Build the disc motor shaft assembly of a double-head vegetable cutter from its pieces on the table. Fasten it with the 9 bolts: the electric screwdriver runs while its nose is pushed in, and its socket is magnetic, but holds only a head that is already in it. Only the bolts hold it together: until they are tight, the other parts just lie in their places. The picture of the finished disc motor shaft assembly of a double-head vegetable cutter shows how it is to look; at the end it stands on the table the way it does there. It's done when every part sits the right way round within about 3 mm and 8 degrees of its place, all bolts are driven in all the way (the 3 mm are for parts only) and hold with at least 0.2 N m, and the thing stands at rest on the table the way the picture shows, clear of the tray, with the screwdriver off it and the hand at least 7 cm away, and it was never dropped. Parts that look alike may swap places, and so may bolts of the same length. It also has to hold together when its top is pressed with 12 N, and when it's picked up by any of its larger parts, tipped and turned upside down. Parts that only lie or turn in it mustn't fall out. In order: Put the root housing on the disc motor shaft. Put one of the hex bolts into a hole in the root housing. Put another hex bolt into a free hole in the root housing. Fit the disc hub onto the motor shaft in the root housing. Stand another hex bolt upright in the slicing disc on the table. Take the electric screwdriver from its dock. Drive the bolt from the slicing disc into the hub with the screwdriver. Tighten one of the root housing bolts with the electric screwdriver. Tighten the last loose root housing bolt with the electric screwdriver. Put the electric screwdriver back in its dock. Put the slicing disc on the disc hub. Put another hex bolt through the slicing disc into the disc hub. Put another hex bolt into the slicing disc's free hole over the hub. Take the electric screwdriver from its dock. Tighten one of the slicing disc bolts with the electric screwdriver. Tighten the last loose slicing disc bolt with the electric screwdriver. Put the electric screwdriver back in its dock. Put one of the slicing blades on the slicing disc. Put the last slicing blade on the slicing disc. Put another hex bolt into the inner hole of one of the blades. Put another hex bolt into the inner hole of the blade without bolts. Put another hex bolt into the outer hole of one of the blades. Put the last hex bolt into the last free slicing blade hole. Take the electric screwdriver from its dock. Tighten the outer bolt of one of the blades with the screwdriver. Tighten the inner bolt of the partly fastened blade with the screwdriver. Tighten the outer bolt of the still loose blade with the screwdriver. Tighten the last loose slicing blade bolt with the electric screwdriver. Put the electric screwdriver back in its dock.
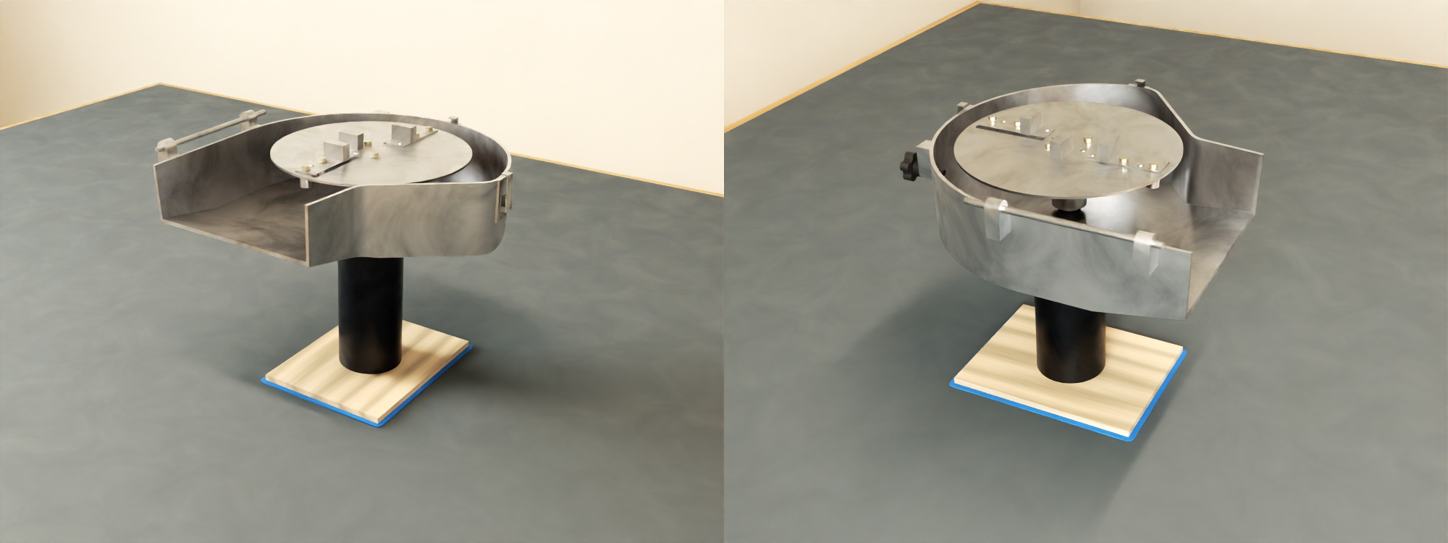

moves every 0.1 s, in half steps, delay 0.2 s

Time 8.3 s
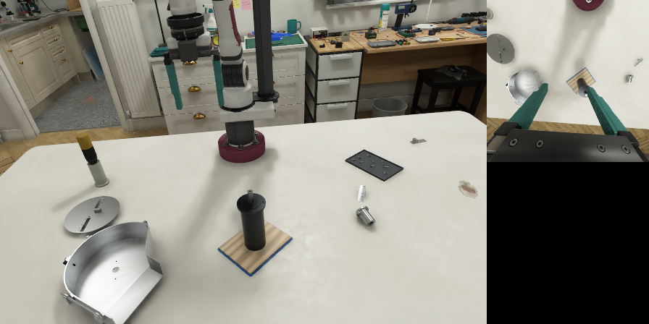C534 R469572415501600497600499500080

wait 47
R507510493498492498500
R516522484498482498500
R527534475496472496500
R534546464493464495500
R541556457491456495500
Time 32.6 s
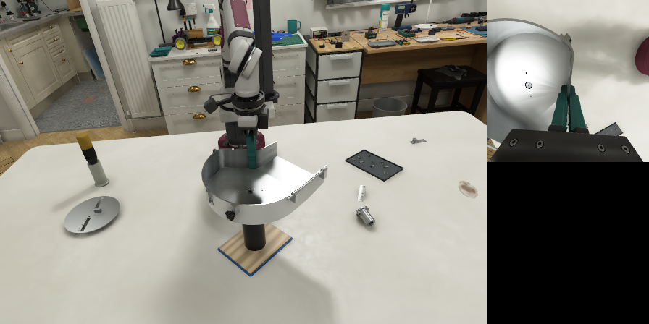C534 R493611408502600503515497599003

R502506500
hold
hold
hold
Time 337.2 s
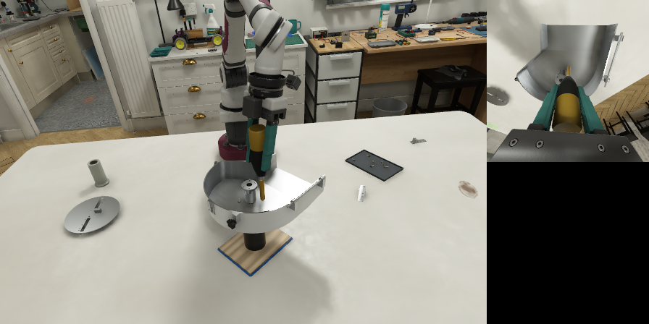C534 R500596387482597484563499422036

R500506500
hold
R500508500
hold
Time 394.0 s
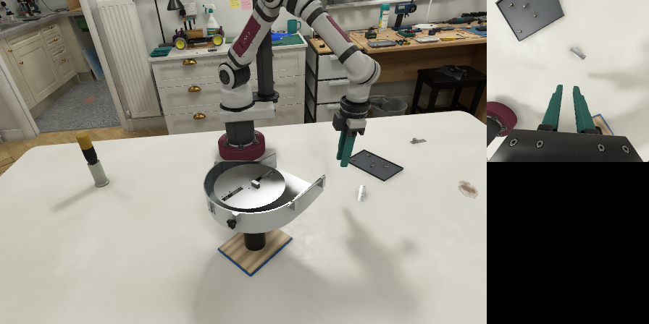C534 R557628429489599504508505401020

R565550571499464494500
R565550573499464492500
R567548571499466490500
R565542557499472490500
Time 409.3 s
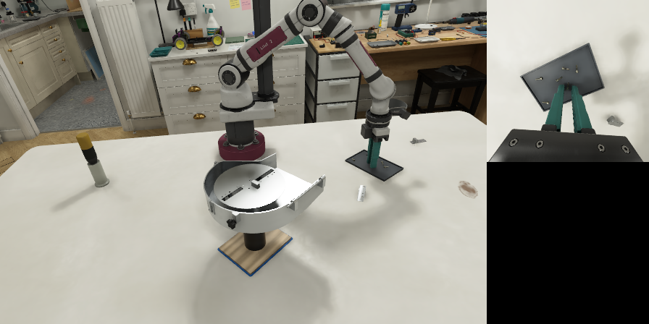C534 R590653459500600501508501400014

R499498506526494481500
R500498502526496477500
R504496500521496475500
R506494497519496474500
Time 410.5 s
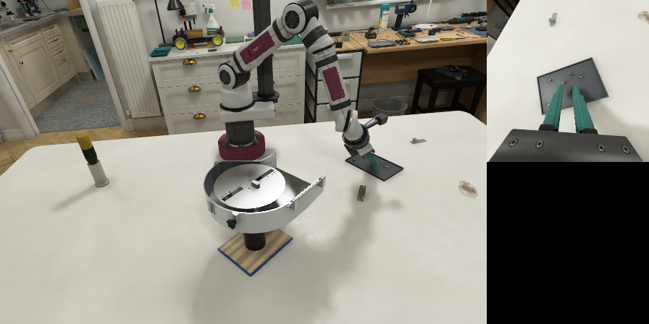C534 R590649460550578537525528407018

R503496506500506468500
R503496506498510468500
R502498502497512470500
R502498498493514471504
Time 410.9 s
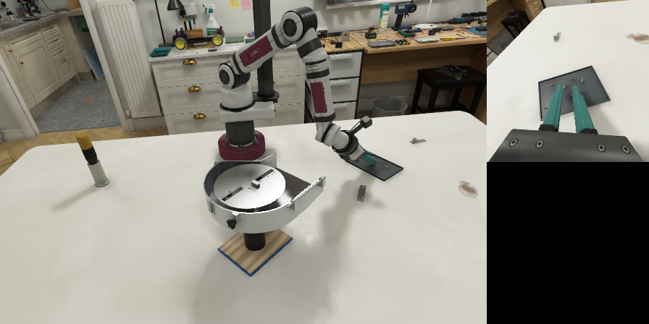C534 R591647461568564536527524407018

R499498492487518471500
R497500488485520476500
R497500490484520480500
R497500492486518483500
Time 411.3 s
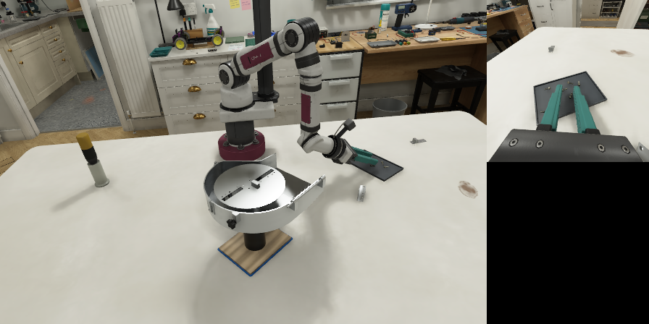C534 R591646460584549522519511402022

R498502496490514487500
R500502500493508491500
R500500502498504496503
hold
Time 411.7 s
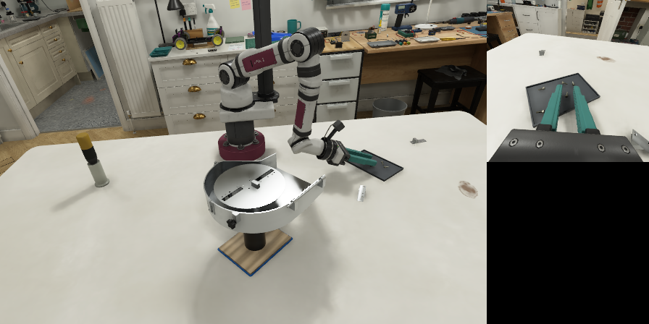C534 R590647458591541507508501400022

hold
R502500500500500500495
hold
hold
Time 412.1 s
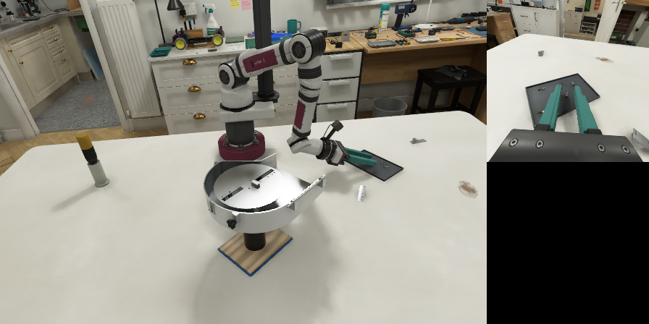C534 R590646459592540506506500400025

R500500500500500500505
hold
hold
hold
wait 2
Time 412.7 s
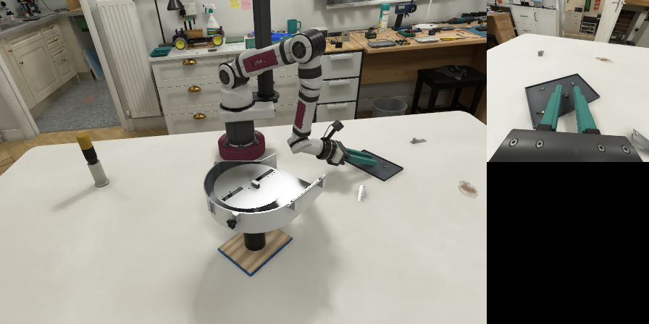C534 R590647458592540506506500400020

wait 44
R500502502500502500492
R502506502500514498500
R504510502500520498500
R502510500
R500510500500504500500
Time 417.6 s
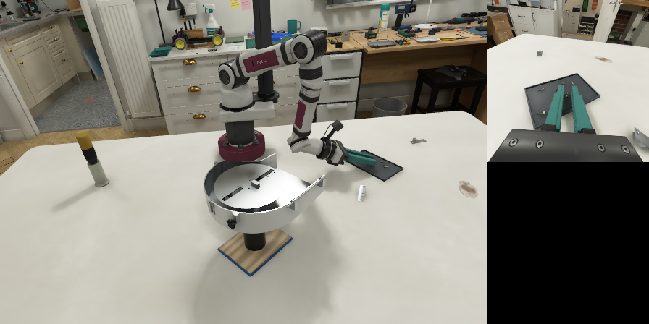C534 R590647459592539502502500400012

R498508500
R498508500
R500508500
hold
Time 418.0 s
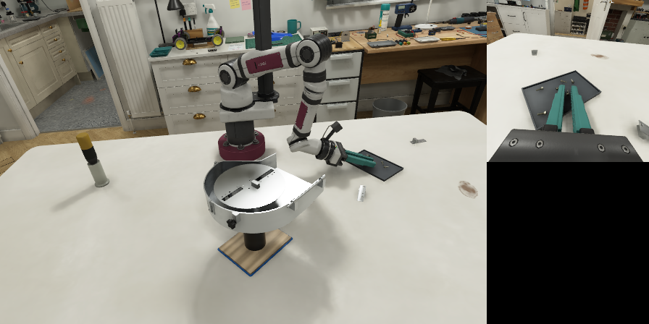C534 R590649459592539497496500400012

R500502500
R500500500500500500488
hold
hold
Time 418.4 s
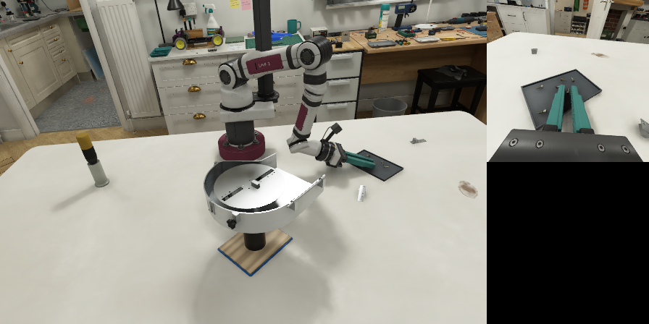C534 R590650459592539497496500400012

hold
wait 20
R502488500498500500500
R504468500498498498500
R513450492487490491500
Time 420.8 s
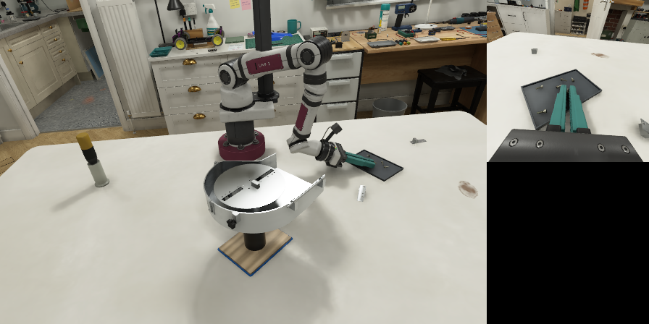C534 R591650459592539497496500400006

R526436481474480483500
R531428474463476476500
R529424472457472475500
R523424473453472473500
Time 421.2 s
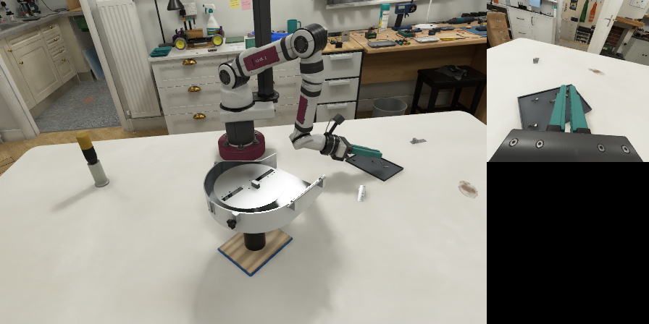C534 R594638456595531501506486401006

R515428472451472473500
R509432473451474475500
R503436473449476478500
R497444476447476480500
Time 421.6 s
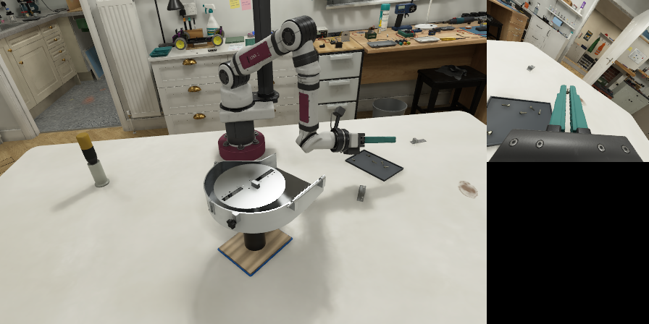C534 R598622451598516513520449416006

R491450477447476480500
R485456476448478482500
R481460474448478484500
R477464472446478484500
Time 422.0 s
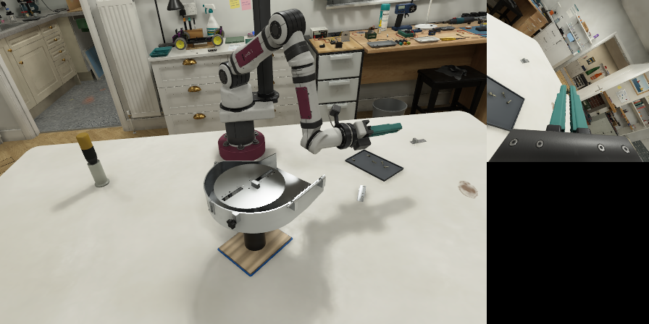C534 R597612447596509525522421443006

R470470471444478484500
R465476472444478486500
R460480470447478490500
R456486467445478492500
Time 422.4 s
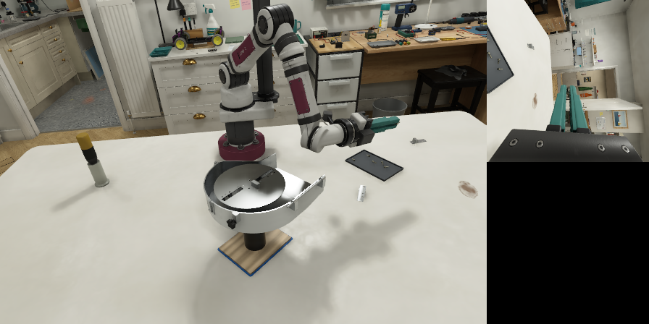C534 R590604441592512538517402490006

R453490463445478492500
R449494462445478494500
R445496458445476496500
R438496455443476498500
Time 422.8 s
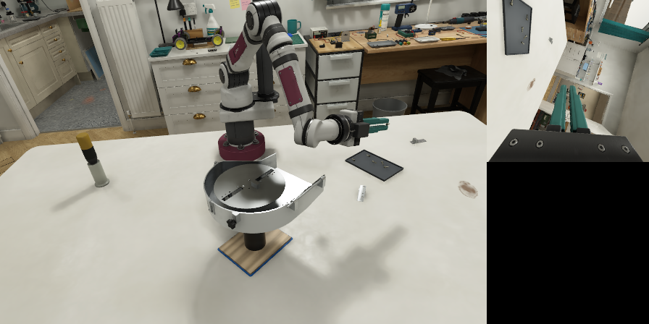C534 R579602433586524546509406533006

R432498450444476500500
R425502444446474504500
R419506443447474508500
R413504444447474510500
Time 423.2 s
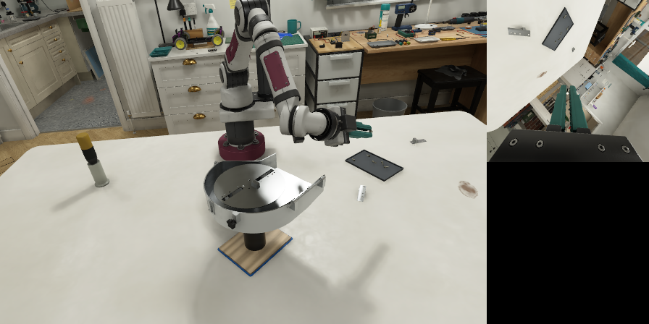C534 R564603422577544546498429570006

R409502442449474512500
R407502444453474513500
R405500447458476517500
R405498447460476519500
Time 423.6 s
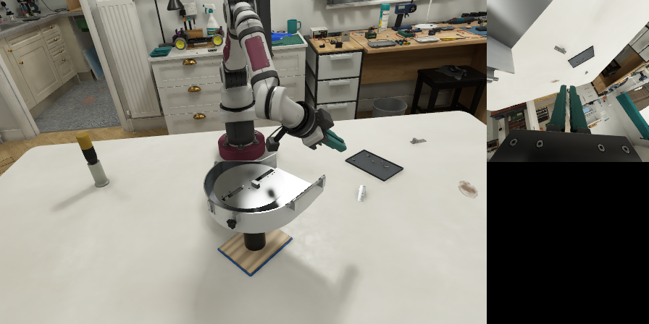C534 R544603408564566539486461591006

R403494447462478520500
R400492449466478522500
R398490451468478522500
R398486453471480524500
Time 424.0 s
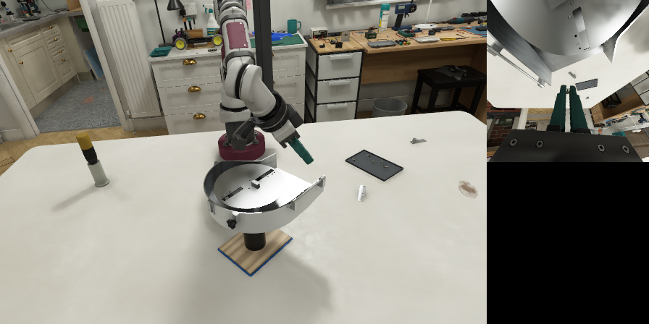C534 R522602395548583526473486595006

R398484457475480525500
R406490467479482525500
R418500473482486522500
R450514484489492513500
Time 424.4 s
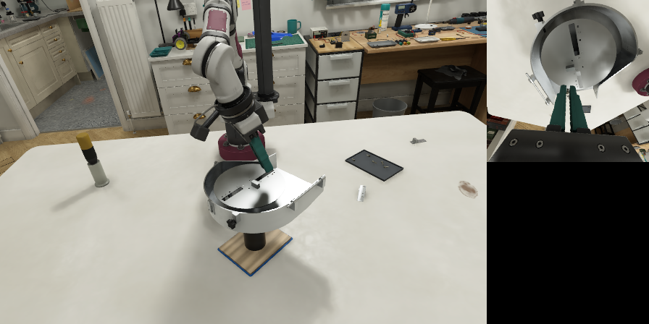C534 R499599385530594514459499591006

R481528494
R498526500498500502500
hold
hold
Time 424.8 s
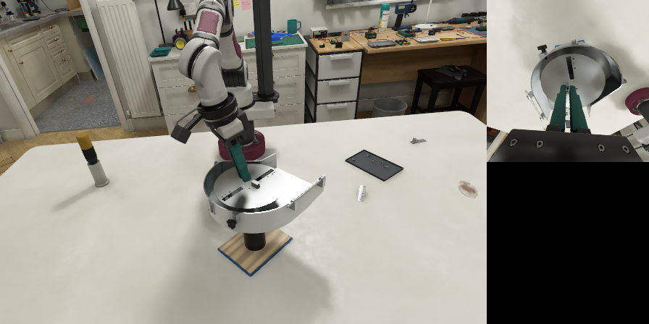C534 R489602382521597509454501589006

hold
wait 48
R500506500
R502512498
R502512498
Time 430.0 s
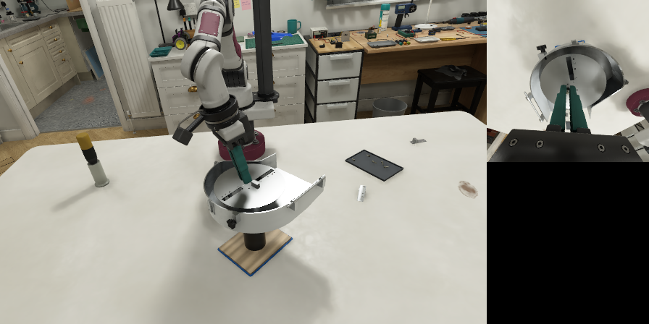C534 R490603382521597509454502589006

R500510500
R498510500
R500508500
R500506500
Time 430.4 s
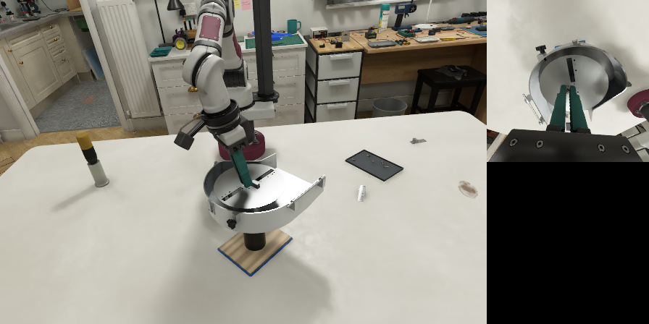C534 R490605382521597509454502589006

R500506500
R500506498
R500506498
R500508500
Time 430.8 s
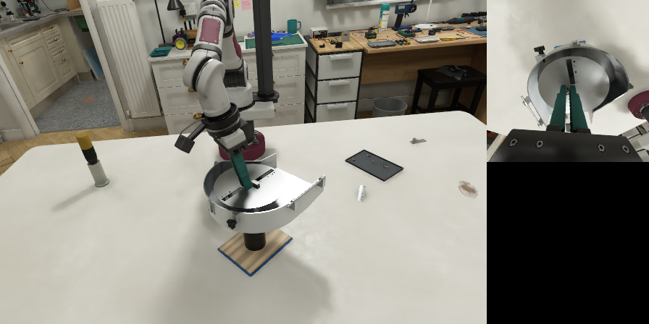C534 R490607382521597509454502589006

hold
hold
hold
hold
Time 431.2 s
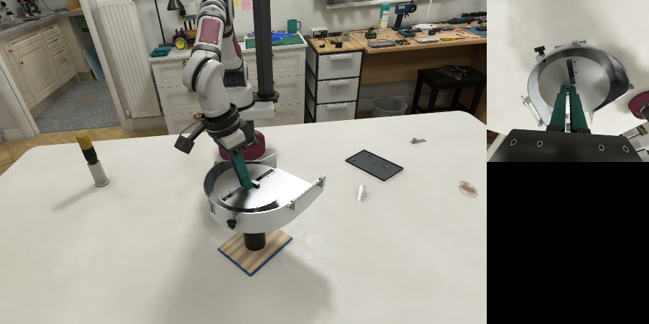C534 R490607382521597509454502589006

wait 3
R500506500
R500506498
R500504498
hold
R500504500
hold
hold
R500504502
R498504502
hold
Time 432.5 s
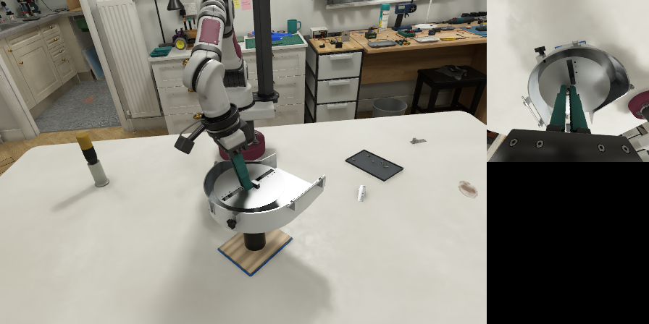C534 R490607382521597509454502589006

R498504500
R500500498
hold
hold
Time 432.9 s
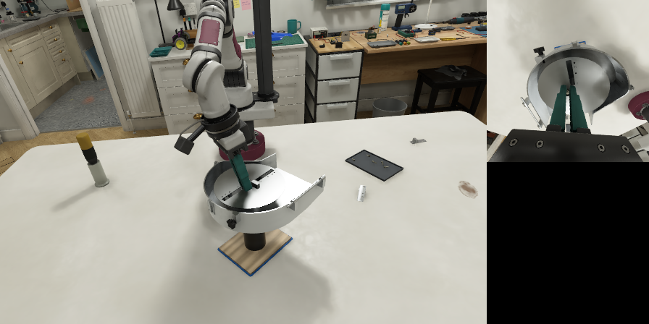C534 R489607382521597509454502589006

R502502500
R502504500
hold
hold
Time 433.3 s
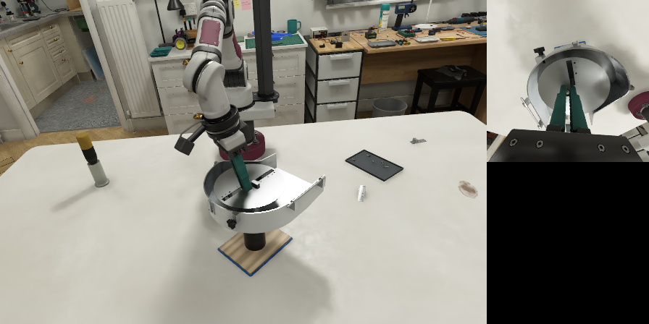C534 R489607382521597509454502589006

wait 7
R500500500500500500515
R500500500500500500506
hold
hold
hold
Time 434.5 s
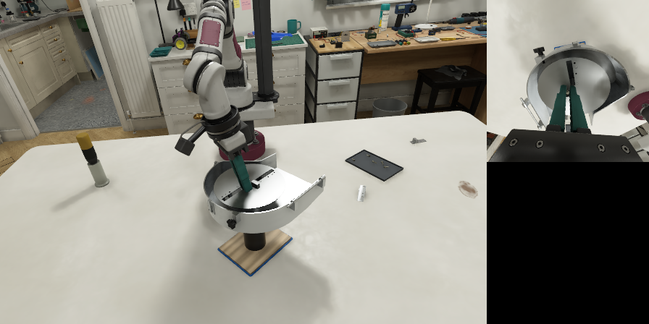C534 R490608382520597509454501589012

hold
hold
hold
hold
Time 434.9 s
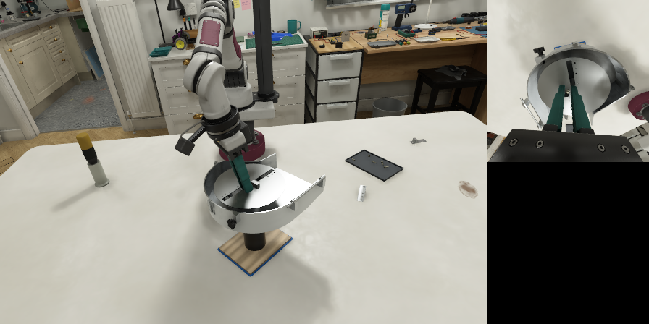C534 R490608382521597509454502589012

hold
hold
hold
hold
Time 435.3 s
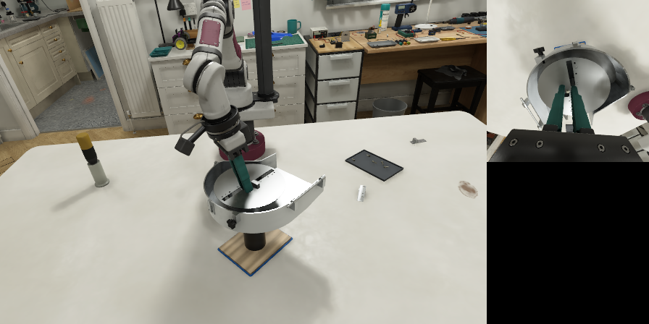C534 R490607382521597509454502589012

hold
hold
hold
hold
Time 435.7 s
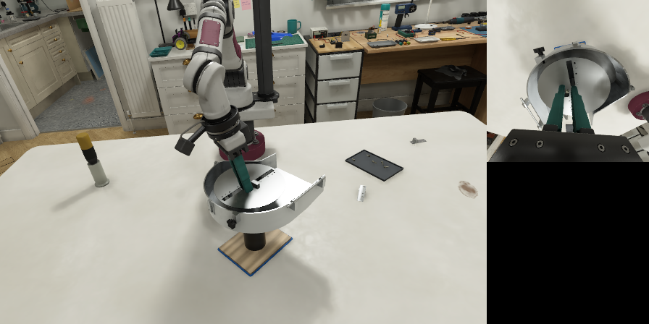C534 R490607382521597509454502589012

hold
hold
hold
hold
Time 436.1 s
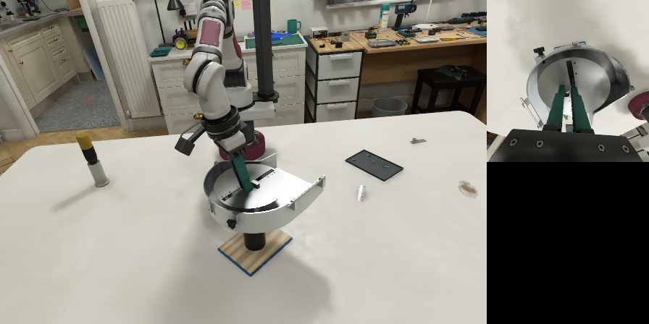C534 R490607382521597509454502589012

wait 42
R502490502502500500500
R505476507
R519468524506502501500
R538468546512506503504
R559478558519516504500
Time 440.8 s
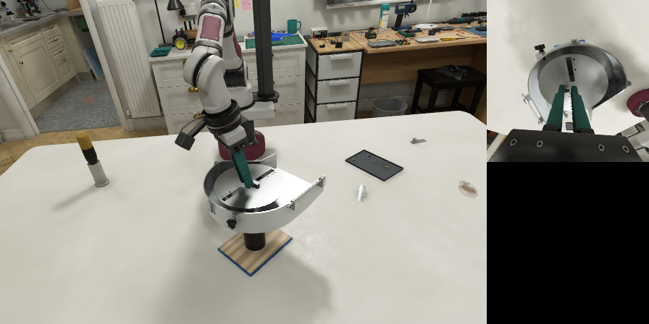C534 R491604383521597510455500589012

R576492562521526510500
R584506563522532514500
R586518565520536518500
R582524563516538520500
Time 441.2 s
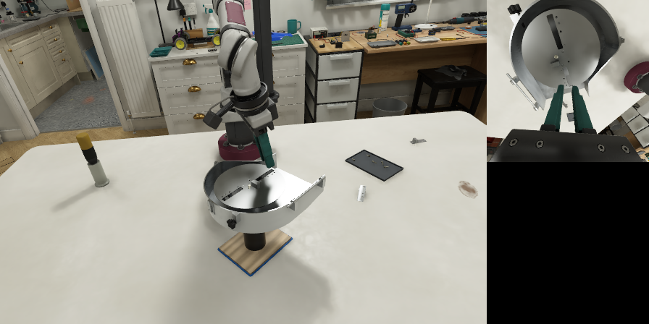C534 R504601396517597519468487594016

R575526560514538520500
R571532556512540521504
R568538550509540523500
R568540550507540523500
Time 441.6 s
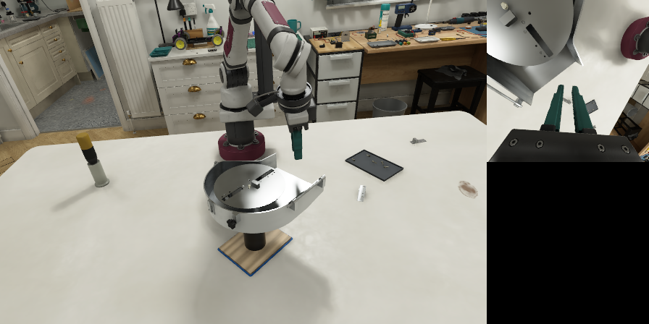C534 R521606410509596527499473596016

R569538554503540522500
R569540554501538522500
R571542554501538522500
R571542556498538520500
